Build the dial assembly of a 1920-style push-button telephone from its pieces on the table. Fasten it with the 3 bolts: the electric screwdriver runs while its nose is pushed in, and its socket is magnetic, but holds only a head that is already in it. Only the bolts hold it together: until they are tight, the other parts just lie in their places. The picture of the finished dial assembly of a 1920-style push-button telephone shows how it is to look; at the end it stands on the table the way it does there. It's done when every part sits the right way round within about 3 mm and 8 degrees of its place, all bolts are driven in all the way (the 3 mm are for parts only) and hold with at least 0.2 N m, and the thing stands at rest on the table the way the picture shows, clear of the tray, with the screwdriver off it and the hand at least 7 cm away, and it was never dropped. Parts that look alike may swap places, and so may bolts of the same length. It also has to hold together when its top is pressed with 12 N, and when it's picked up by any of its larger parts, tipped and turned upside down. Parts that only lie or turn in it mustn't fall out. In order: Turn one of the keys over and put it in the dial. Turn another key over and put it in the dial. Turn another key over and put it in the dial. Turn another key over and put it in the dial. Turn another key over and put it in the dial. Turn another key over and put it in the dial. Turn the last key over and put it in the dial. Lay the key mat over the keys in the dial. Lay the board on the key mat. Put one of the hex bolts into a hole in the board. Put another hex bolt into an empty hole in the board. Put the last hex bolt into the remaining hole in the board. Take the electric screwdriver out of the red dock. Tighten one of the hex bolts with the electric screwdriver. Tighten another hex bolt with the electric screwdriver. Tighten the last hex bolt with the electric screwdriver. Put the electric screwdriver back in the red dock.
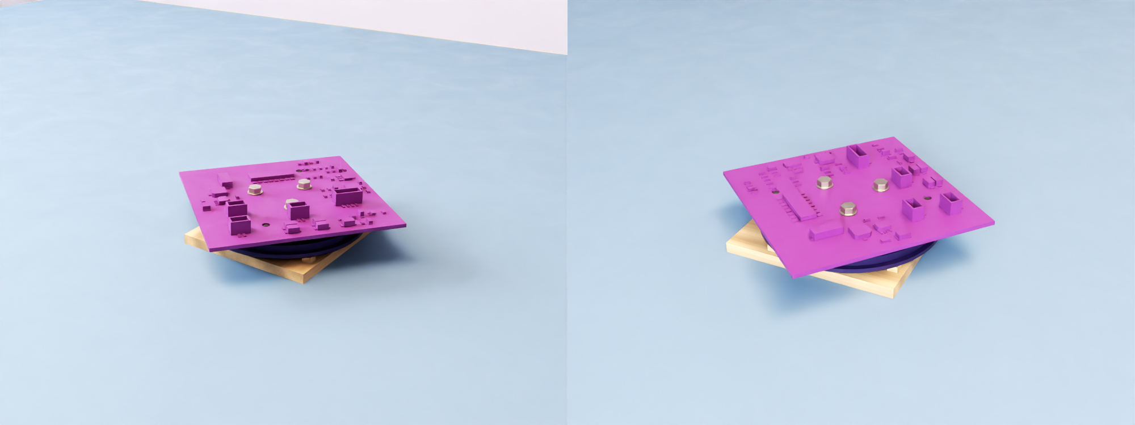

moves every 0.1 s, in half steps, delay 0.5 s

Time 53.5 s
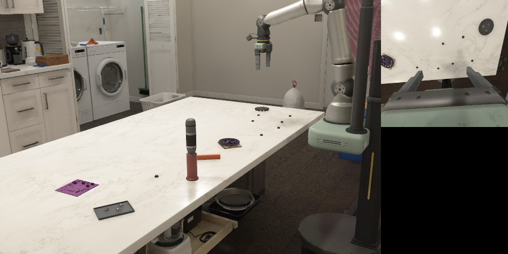C516 R593578786501600500557500582110e662500731

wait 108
R500502500500498500493
R497510503503492503500
R493524505503484505485
R489548506503476508500
R486570509505470512488
R485578511505468512500
R486578509505470512488
R488578508505470512500
R489576506504470511489
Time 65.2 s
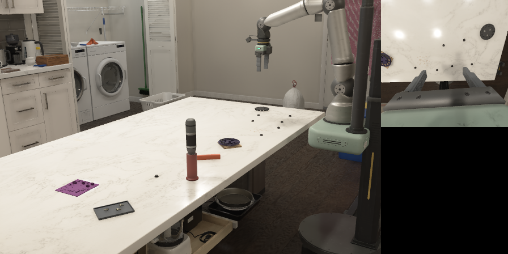C516 R591584787497600502547500588091e661501732

R491578508502470513500
R491580508501470514489
R491576508501470511500
R486576509501472511489
R486576509499472513500
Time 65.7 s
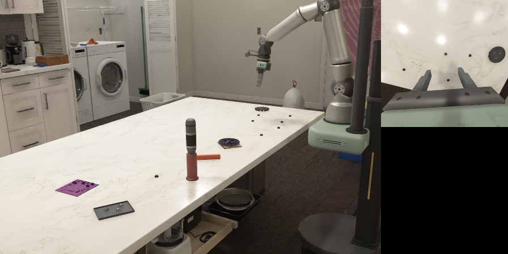C516 R587606790485599503519499598056e656502737

R489576506498472511492
R490572505499476510500
R493564505498480509500
R496550505498486506500
R497536503500492503500
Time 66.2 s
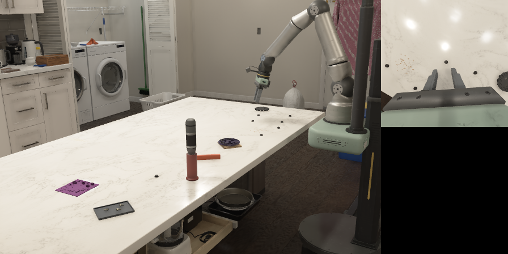C516 R584628792473596498491500600034e649508751

R497516500
R500504500500500500503
hold
R500500500500500500495
hold
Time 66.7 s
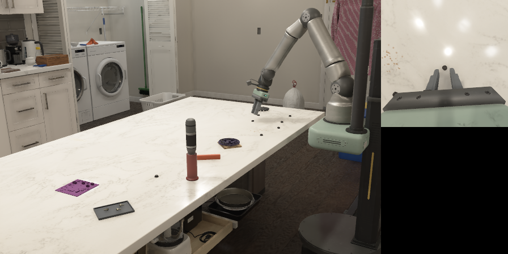C516 R582644794468594492474500597026e646516767

hold
hold
hold
hold
hold
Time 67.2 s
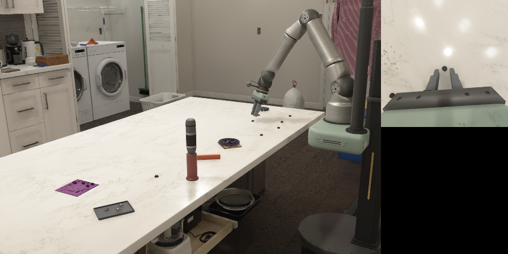C516 R582644794468594492474500597024e646517767

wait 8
R500502500
R498512499
R494522498
R494524498
R497520497
R498516499
R500514500
R500512500
R499510502
R497506500
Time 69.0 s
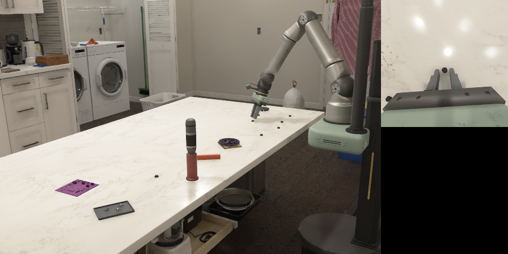C516 R581649793468594492474500597024e644519770

R499506502
hold
hold
hold
hold
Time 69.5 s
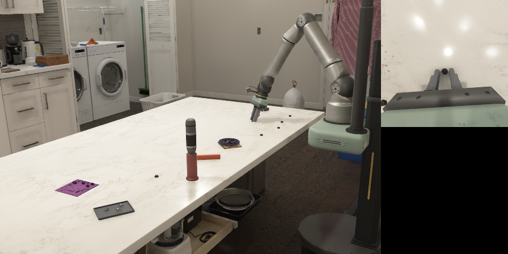C516 R581652793468594492474500597024e643521772

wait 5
R497504500
R497502500500500500497
hold
R498502499499500502497
hold
R498502499500500500497
hold
R500502497500500500497
hold
R500502500500500500497
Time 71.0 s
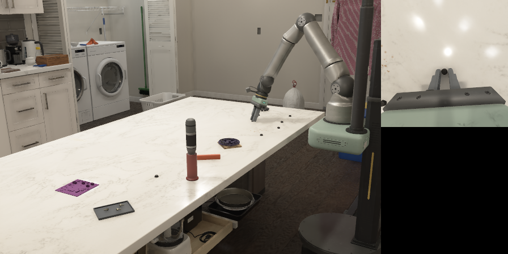C516 R581652793468594492474500597019e643521772

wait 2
R500498500
R500496500
R500488500
R500480500
R502484501
R502494501
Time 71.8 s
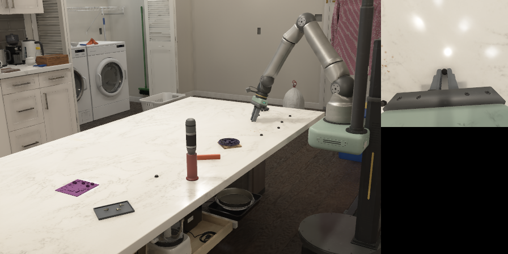C516 R581652793468594492474499597013e643521772

hold
hold
hold
hold
hold
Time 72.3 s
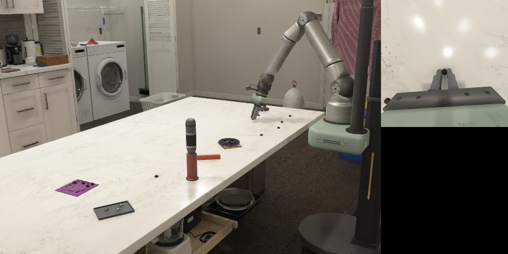C516 R581648793468594492474499597013e644519770

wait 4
R498498499
R495482490501504496500
R493466478502510489500
R489466455504518477500e463474417
R482476439505528467500e450482408
R478486431506532463500
R478490431505532461500
R480494429502532459500
R478498428499532459500
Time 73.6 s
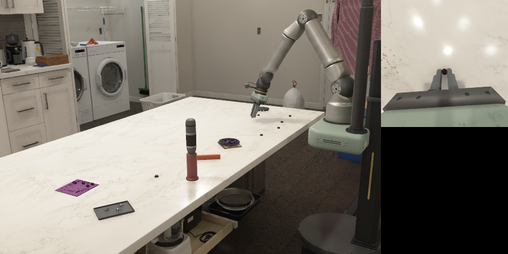C516 R580643790473596494480500598013e640515759

R477500426497532460500
R478500425493534462500
R478502425489534461500
R478502425486532461500
R477502424485532463500
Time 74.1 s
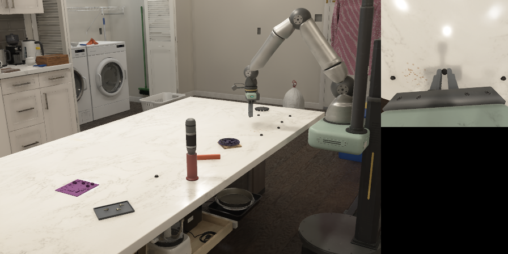C516 R574640771509600499509500600013e622517739

R477502426484532464500
R475506428481532467500
R477508426478532467500
R477510426475532468500
R478516428475532470500
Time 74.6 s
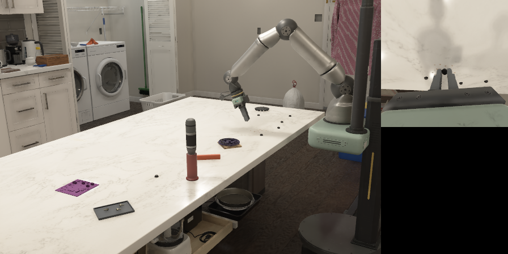C516 R567640750542589482540500592013e606531735

R482530436476530476500
R485544447479524482500
R491536471488514489500
R499518492
R502508501
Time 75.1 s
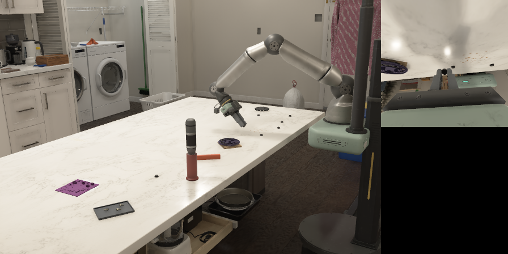C516 R560641729557566451566499575013e594549738

R502508501
R500506500500502500500
R500504500
R499504502
R502504501500500500513
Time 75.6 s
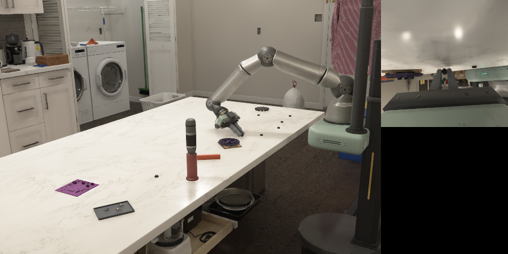C516 R558649720556552435576499565013e590558740

R502504501
hold
hold
hold
hold
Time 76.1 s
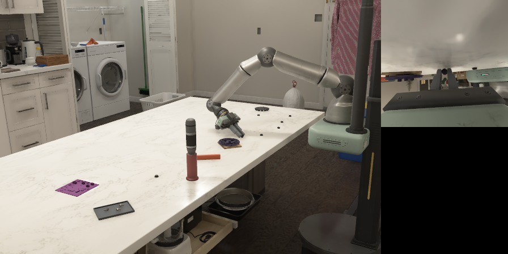C516 R557650720555552435577500564013e590559741

hold
hold
hold
hold
hold
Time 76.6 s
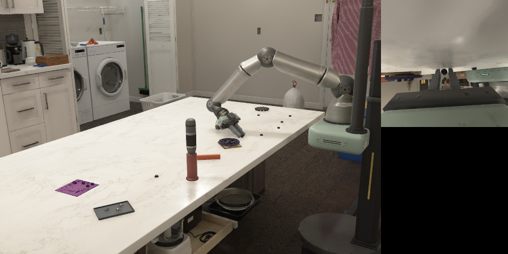C516 R558650720555552435577500564026e590559741

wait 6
R498498499
R498488499
R500482500503488505500
R500488503514466515500
R499494504518450521503
R499496504517444526500
R500500506516444527497
R502500504513444530500
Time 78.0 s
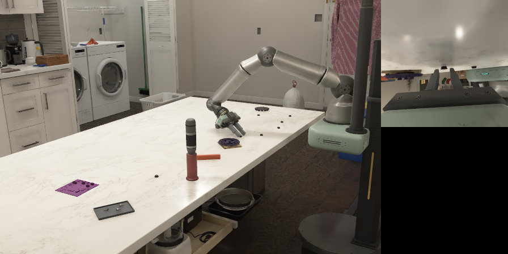C516 R558648720557554437574500567026e590557740

R500500506510444530500
R499502504506444532500
R499506502503454527500
R499506502502478513500
R499508502500494503503
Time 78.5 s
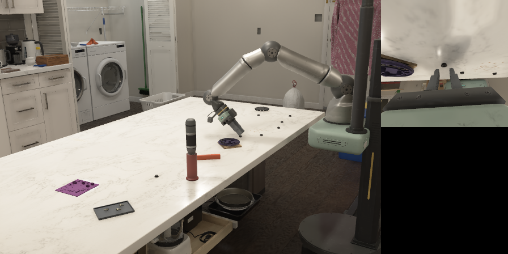C516 R558647722562576479532500595024e593548726

R500508500500500500500
R500506500500500500497
R500506500
hold
R501502498
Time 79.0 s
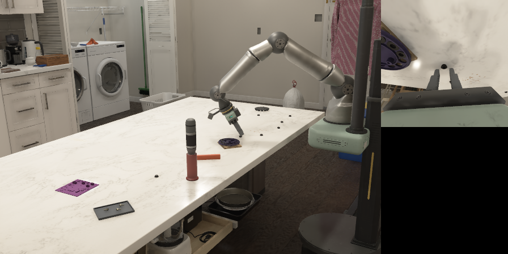C516 R557649723551586500500500600027e597540720

hold
R500502500
R500502500500500500503
hold
R500500500500500500497
hold
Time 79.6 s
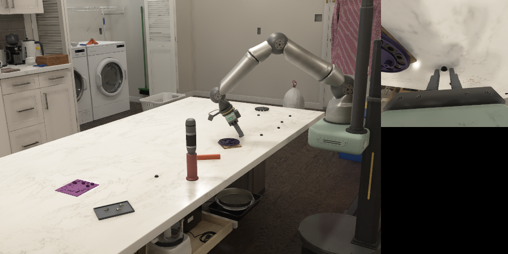C516 R557650723551586500500500600024e597541720

hold
hold
hold
hold
hold
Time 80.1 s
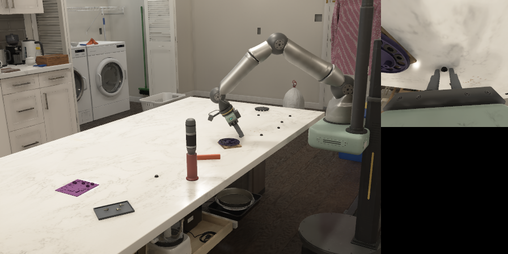C516 R557650723551586500500500600023e597541720

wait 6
R500500500500500500497
hold
R500500500500500500497
hold
R500500500500500500497
hold
R500500500500500500497
hold
hold
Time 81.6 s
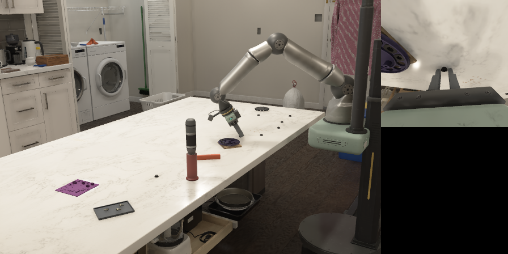C516 R557650723551586500500500600018e597541720

R500498500
R500494500
R500486500
R500480500
R500484500
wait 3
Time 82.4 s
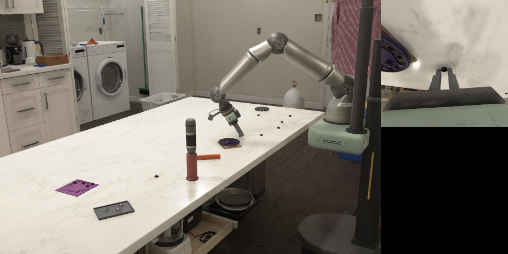C516 R557649723551586500500500600016e597540720

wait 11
R500494497501502498492
R498476493501502498492
R493464481500500500492
R481466454499502502500
R474476432500504500500e496508465
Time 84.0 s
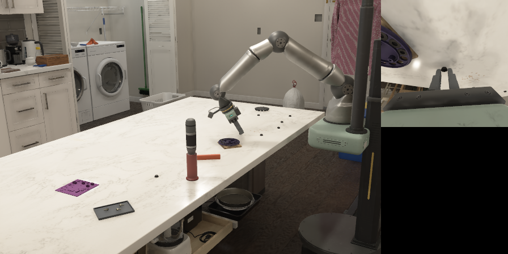C516 R557647723551586500500500600016e598539720

R471488424501504498500
R470496425500504500500
R472500432500504500500
R478500441500504500500
R484504454
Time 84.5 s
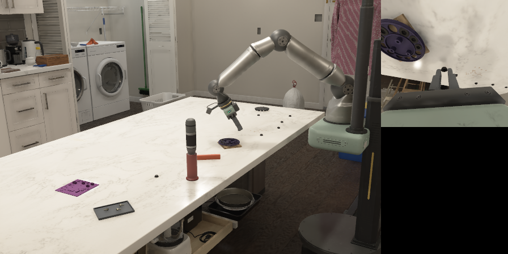C516 R553639713551586499502500600016e599538716

R488504471
hold
R498502499
hold
R500500500
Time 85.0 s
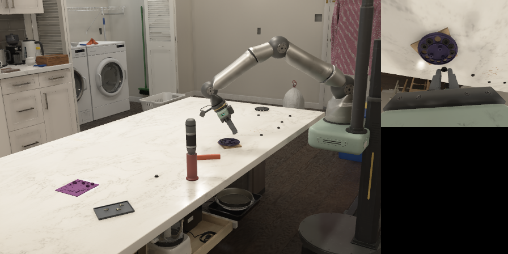C516 R546639696551586498505499600016e595545708

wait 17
R503502500
R511510499500502500500
R517520499500504500500
R520524499500504500500
R518522497499504502500
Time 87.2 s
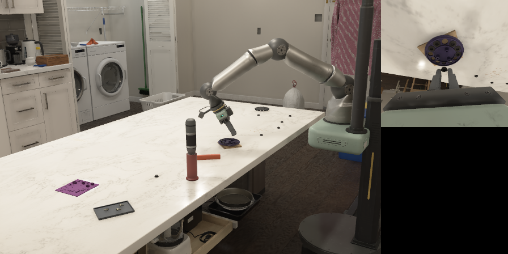C516 R545639694551586498505499600016e595546707

R511516499
R503510500
R500506500
R500504500
R499504502
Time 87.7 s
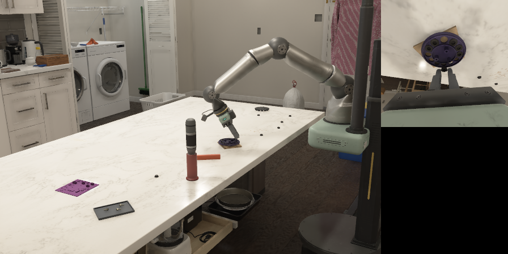C516 R550644694550586496509499600016e595545708

R499504502
hold
R500502500
R498502499
R498502499
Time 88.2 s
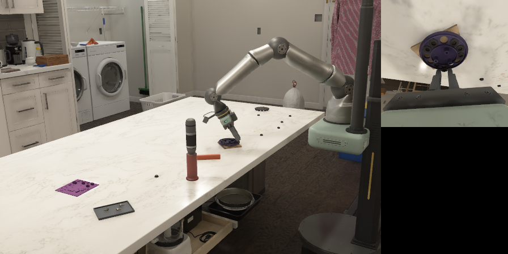C516 R550646694550586496509500600016e595545708

hold
R499500502
hold
hold
hold
